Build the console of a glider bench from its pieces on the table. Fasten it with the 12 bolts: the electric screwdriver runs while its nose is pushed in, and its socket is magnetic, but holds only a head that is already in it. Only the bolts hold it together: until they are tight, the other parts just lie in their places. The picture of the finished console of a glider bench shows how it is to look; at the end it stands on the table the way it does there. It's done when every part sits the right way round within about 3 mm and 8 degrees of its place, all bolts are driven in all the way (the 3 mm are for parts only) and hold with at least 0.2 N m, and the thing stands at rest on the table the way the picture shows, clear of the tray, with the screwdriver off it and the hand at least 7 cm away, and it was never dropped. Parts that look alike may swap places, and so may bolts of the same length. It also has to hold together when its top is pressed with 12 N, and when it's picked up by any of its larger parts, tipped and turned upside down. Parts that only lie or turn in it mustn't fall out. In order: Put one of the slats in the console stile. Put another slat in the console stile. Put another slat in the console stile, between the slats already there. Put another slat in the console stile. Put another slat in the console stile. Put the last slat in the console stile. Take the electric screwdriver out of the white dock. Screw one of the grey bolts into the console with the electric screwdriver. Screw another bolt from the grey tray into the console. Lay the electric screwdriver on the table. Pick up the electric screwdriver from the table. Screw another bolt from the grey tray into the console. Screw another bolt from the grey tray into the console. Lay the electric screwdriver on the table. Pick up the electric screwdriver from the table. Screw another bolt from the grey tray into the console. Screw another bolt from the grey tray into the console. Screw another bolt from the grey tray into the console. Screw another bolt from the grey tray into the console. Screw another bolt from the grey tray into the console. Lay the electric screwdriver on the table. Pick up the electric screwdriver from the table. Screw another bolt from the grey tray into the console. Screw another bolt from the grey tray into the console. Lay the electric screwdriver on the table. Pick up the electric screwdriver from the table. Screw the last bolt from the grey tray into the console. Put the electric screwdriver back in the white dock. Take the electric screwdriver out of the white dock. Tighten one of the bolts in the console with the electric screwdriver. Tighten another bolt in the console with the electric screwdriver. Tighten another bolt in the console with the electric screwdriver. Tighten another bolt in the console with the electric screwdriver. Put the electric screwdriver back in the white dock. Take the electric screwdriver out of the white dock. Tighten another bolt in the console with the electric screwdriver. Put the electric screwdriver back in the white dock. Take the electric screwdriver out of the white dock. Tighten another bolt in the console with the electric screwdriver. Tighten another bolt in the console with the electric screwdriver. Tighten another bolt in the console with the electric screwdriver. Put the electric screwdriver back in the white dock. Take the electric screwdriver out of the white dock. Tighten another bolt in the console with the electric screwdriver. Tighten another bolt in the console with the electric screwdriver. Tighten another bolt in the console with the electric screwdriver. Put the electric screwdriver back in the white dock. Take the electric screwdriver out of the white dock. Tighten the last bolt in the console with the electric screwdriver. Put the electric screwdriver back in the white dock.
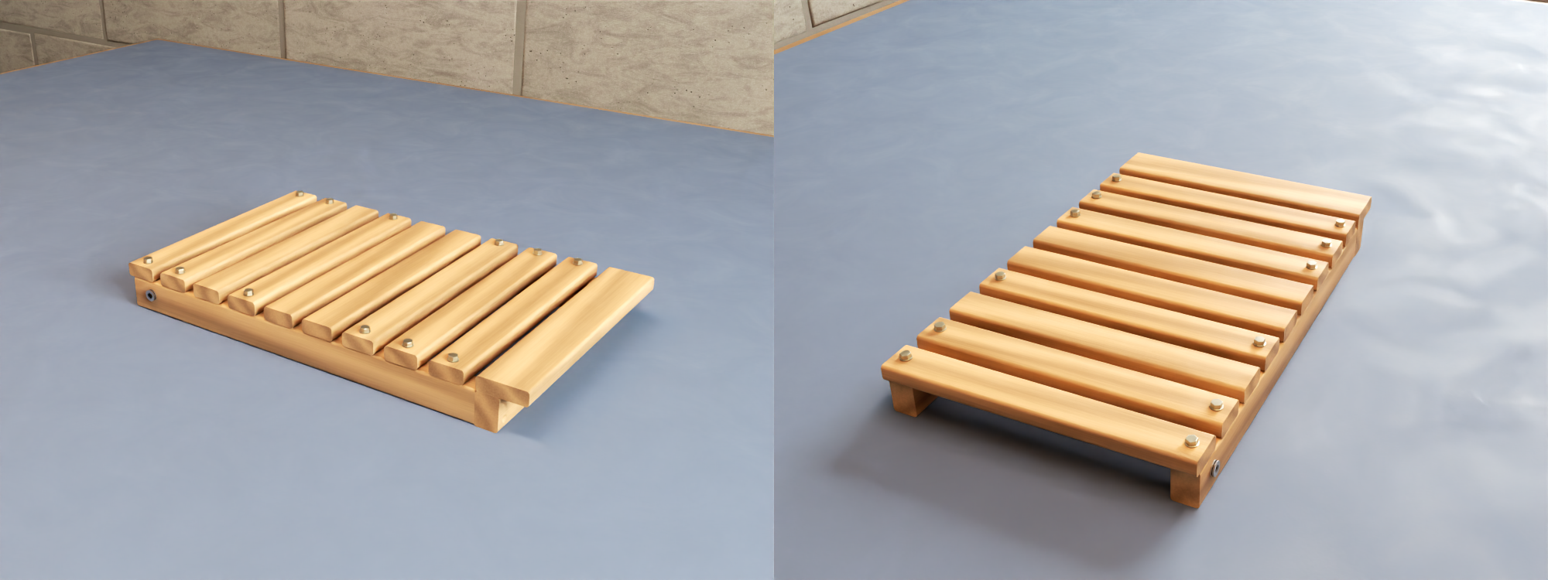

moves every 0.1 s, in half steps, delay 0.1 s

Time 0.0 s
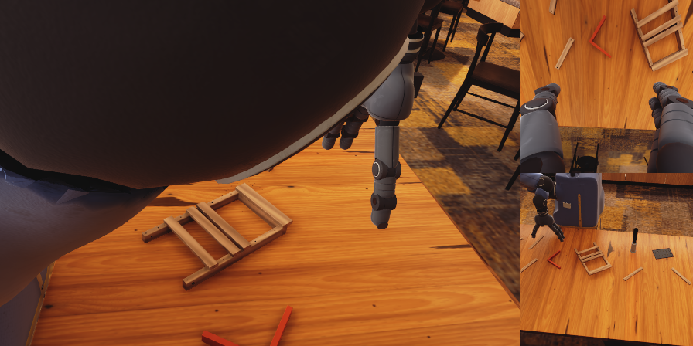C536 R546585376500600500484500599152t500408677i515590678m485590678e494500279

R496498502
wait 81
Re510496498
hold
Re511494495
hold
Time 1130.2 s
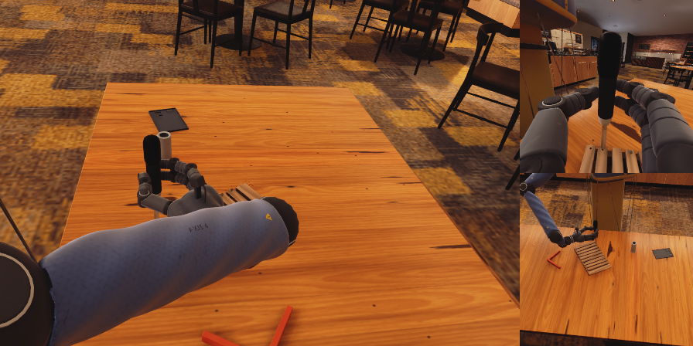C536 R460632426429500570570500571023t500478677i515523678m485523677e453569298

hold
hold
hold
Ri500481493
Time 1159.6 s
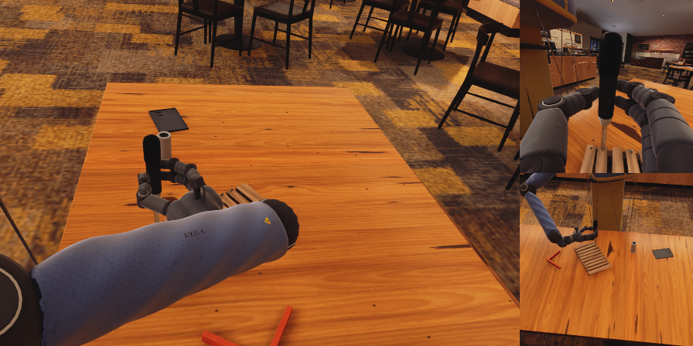C536 R460632425429500570570500571023t500478676i515524678m485524678e450572299

R498508501
hold
hold
hold
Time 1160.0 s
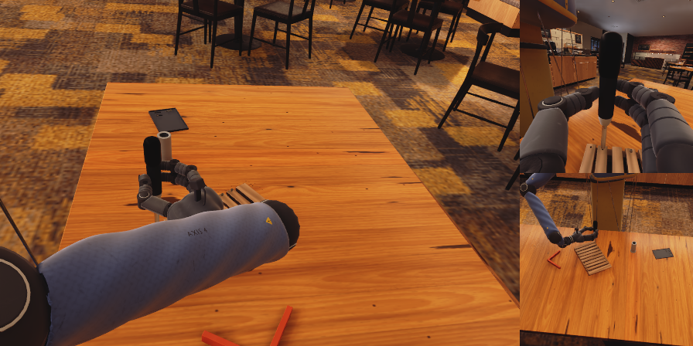C536 R460633425429499570570500571023t500478676i515524678m485524678e451571299

hold
hold
hold
hold
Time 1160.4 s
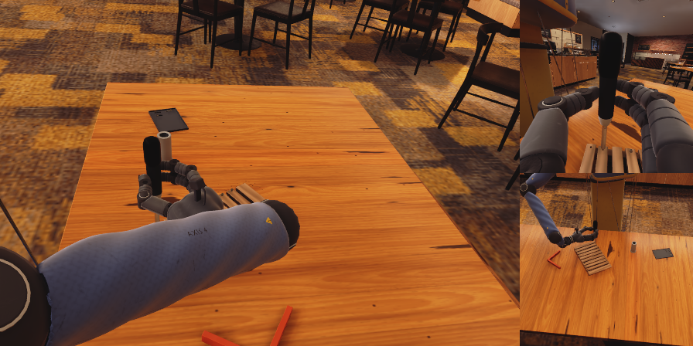C536 R460633425429499570570499571023t500478676i515524678m485524678e451571299

hold
hold
hold
hold
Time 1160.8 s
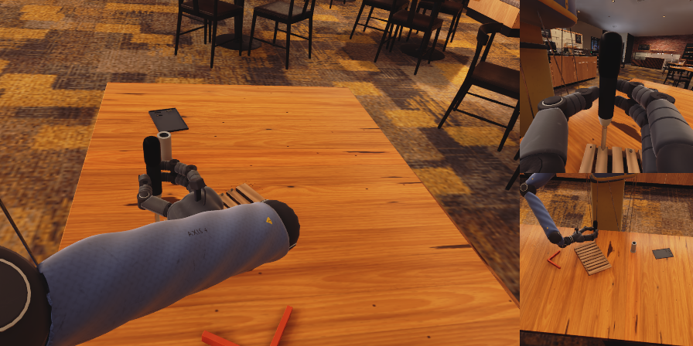C536 R460633425429499570570499571023t500478676i515524678m485524678e451571299

hold
hold
hold
hold
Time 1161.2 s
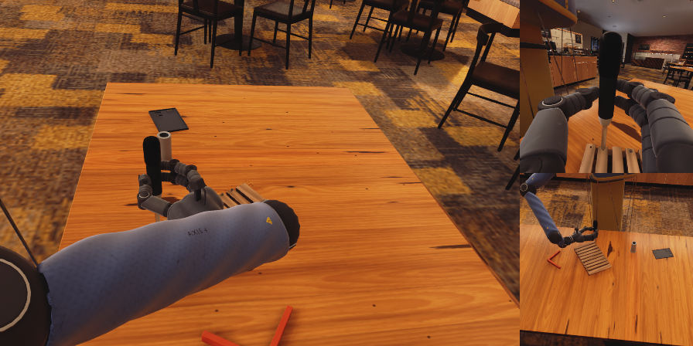C536 R460633425429499570570499571023t500478676i515524678m485524678e451571299

hold
hold
hold
R496498502e509490501
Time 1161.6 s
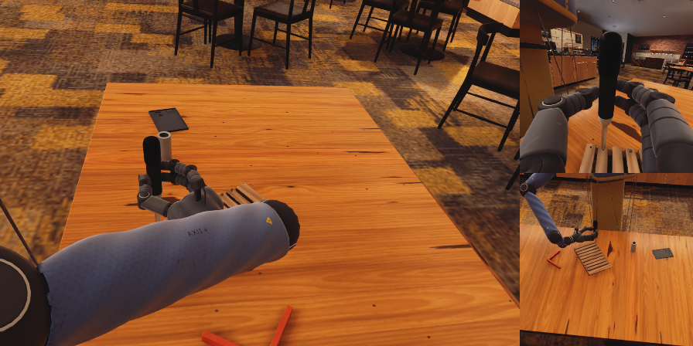C536 R460633425429499570570499571023t500478676i515524678m485524678e451571299

R496496502
R497494499e512484497
R496494500
Re508488499
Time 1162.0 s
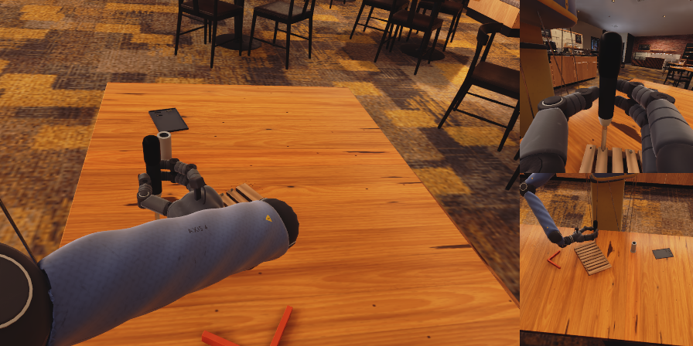C536 R460632425429500570570500571023t500478676i515524678m485524678e453569298

hold
hold
hold
hold
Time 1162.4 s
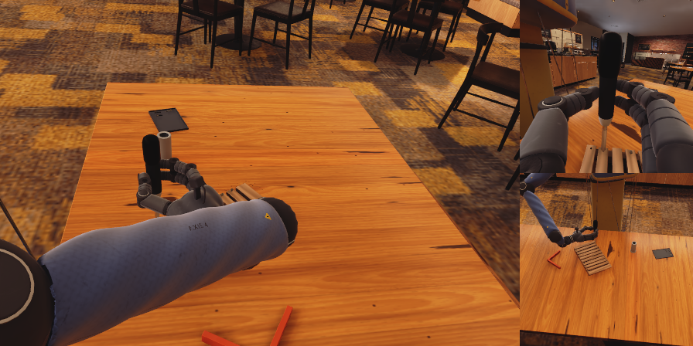C536 R460632425429500570570499571023t500478676i515524678m485524678e453568298

hold
R498496501
R498494501
R496486500
R496472500
R497464497
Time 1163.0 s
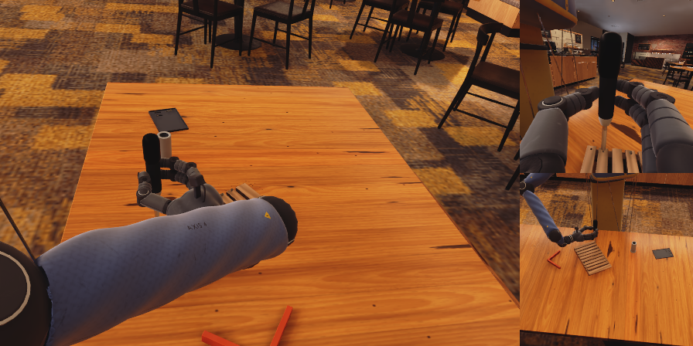C536 R460631425429500570570500571023t500478676i515524678m485524678e453567297

R495466489
R496474476
R496486460501500502500
R495494457
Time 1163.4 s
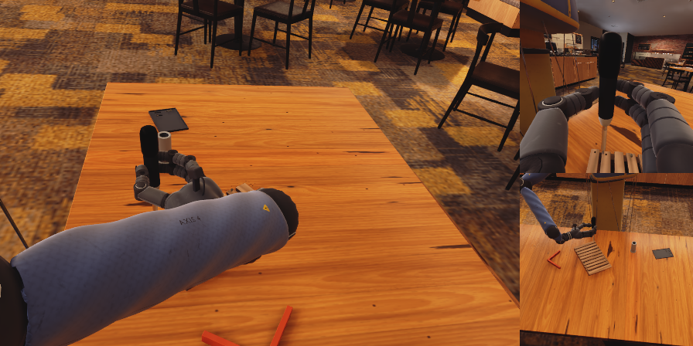C536 R460625420429500570570500571023t500478676i515524678m485524678e451562292

R496496465
R496496480
R495496493
hold
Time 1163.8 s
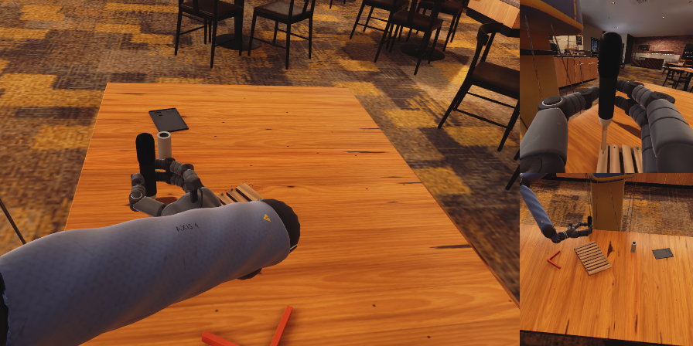C536 R460625414429499570570500571023t500478676i515524678m485524678e451559289

hold
hold
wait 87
R498498510
R499502522
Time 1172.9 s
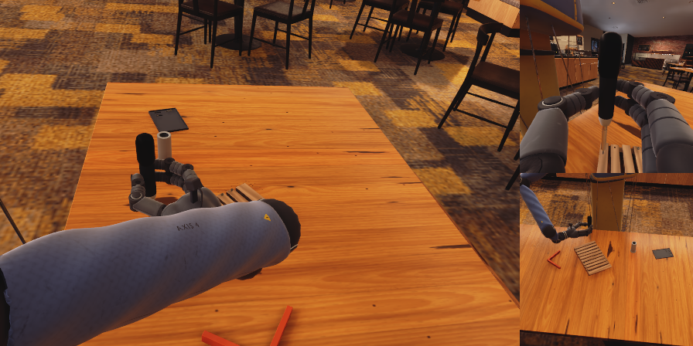C536 R460625415429499570570500571023t500478676i515524678m485524678e451559290

R499504538
R498504546
R498506540
R498508527
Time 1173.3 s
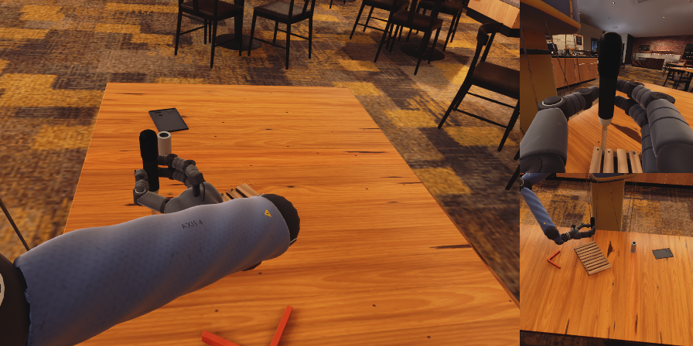C536 R460626422429499570570500571023t500478676i515524678m485524678e452564294

R499506513m500483494
hold
hold
hold
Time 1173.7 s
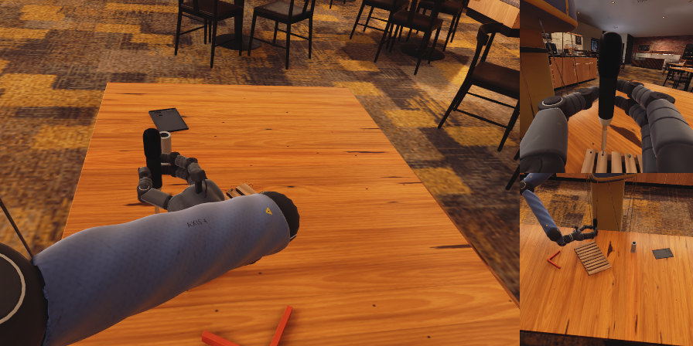C536 R461628425429499570570500571023t500478676i515524678m485524678e452567296

hold
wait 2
R496500500
R496502500
R496504502
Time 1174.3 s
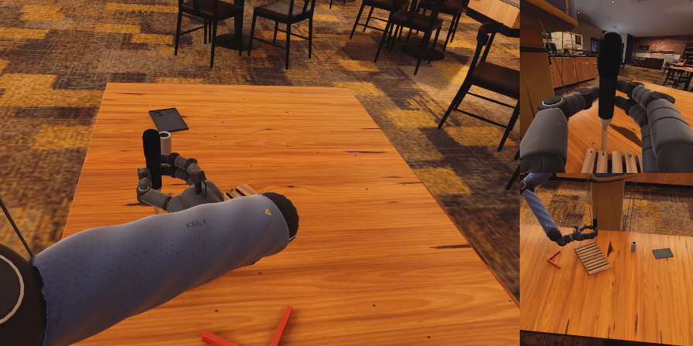C536 R461629425429499570570500571023t500478676i515524678m485524678e452567296

R496504502
hold
hold
hold
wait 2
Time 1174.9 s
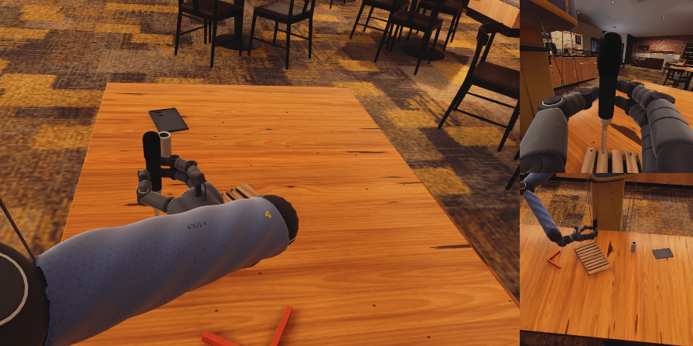C536 R460630425429499570570500571023t500478676i515524678m485524678e453567297

hold
R496498502
R496500502
R497502503
R496502506
R496500506
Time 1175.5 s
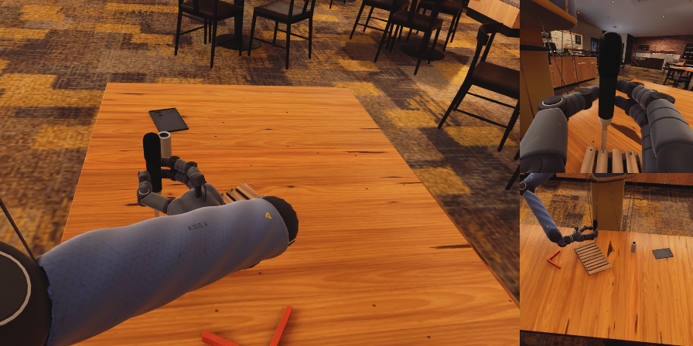C536 R461631426429499570570500571023t500478676i515524678m485524678e453568297

R495502504
R496502502
hold
hold
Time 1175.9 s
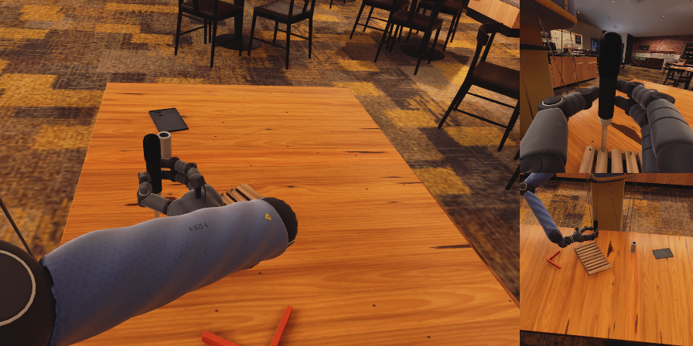C536 R460632426429499570570500571023t500478676i515524678m485524678e453569298

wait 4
R502496504
R504496505
hold
hold
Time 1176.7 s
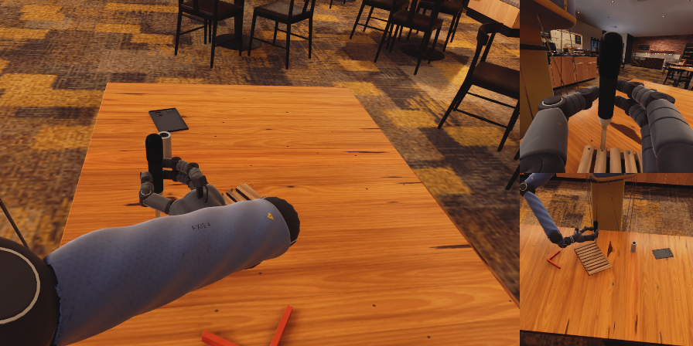C536 R461632427429499570570500571023t500478676i515524678m485524678e453569299

R490496496502500499500
R483496492
R486496493
R495496498
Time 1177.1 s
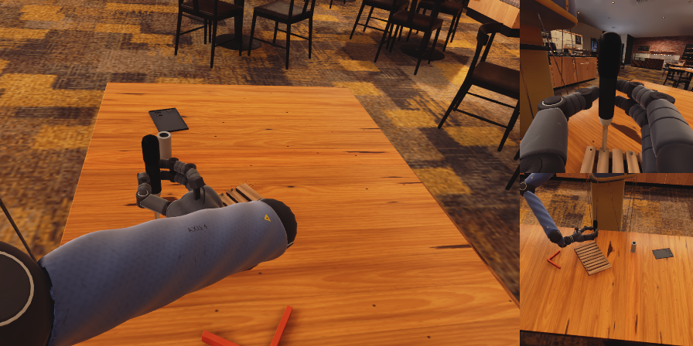C536 R460632425429499570570499571023t500478676i515524678m485524678e452568298

R503496507
R508498514
R505496511
R499496503
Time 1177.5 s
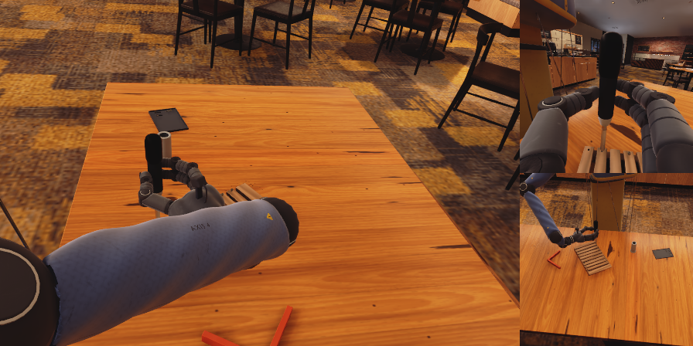C536 R461632427429499570570499571023t500478676i515524678m485524678e453569299

R490498496
R483496490
R486496493
hold
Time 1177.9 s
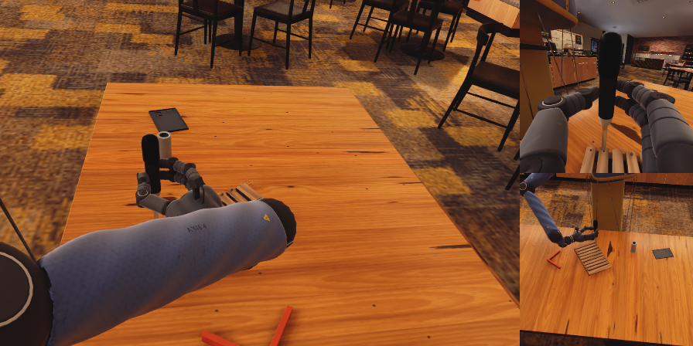C536 R459632425429499570570499571023t500478676i515524678m485524678e452569298

R503496507
R510496513
R507496510
hold
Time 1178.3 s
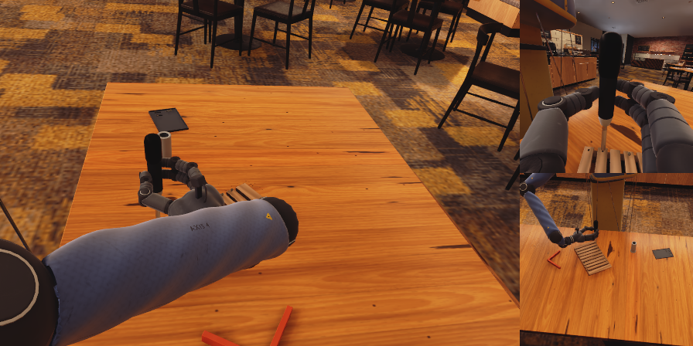C536 R461632427429499570570499571023t500478676i515524678m485524678e453569299

R490496496
R483496490
R486496493
hold
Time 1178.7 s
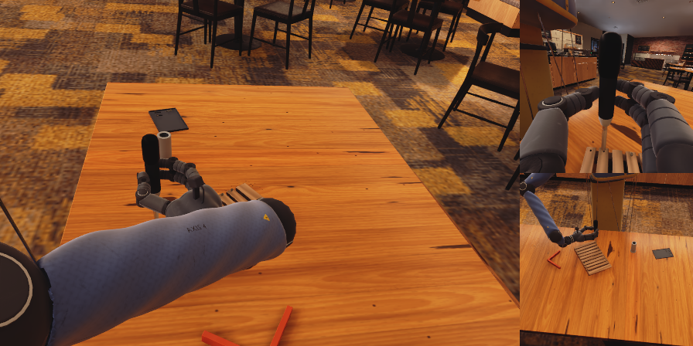C536 R459632426429499570570499571023t500478676i515524678m485524678e452569298

R502496504
R504496505
R502498504
hold
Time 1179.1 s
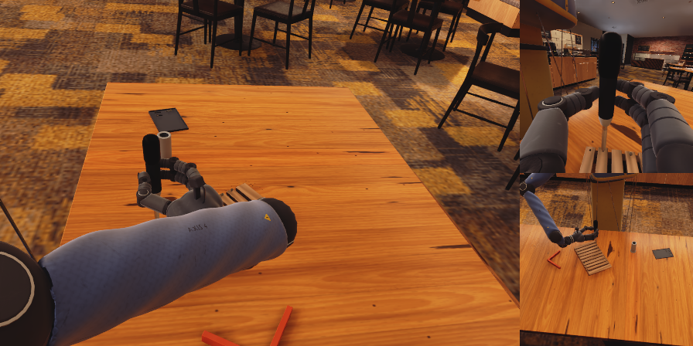C536 R460632426429499570570499571023t500478676i515524678m485524678e453569298

hold
hold
R498496501e485532511
hold
R494500502
